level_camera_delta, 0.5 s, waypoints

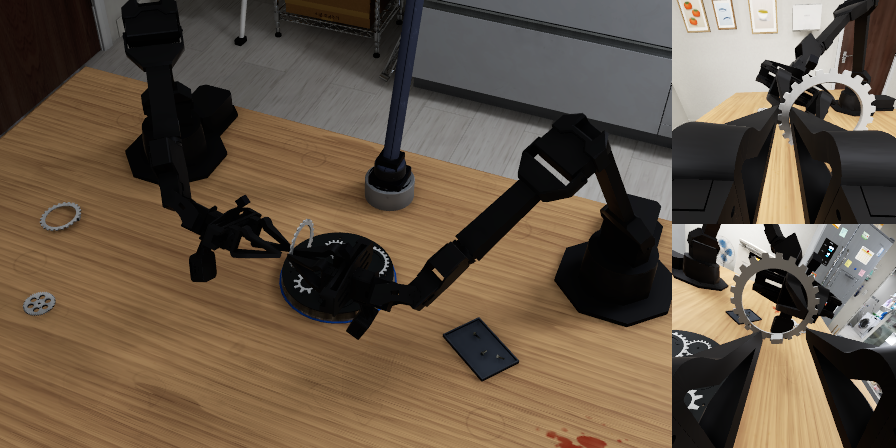R -108 1049 1068, 87 14 -47, -36 -48 -80, 40. L -79 1031 1033, -91 -1 42, 41 9 91, 10. Camera 1231, -1 68 73, 100 1 0

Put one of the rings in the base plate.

R502500498499501499486 L501500501500500500496
